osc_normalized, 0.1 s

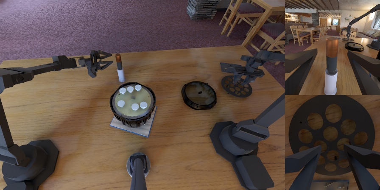R 384 -653 49, 0 0 -100, 26 97 0, 43. L 529 111 180, 14 -99 -6, -99 -14 -1, 58. Head -6 54. Camera -87 -8 659, 59 -6 -81, -10 -99 0

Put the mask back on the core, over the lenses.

[0.000, -0.001, -0.014, -0.002, -0.004, 0.000, -0.31, 0.000, 0.000, 0.000, 0.000, 0.000, 0.000, -0.76, 0.000, 0.000]
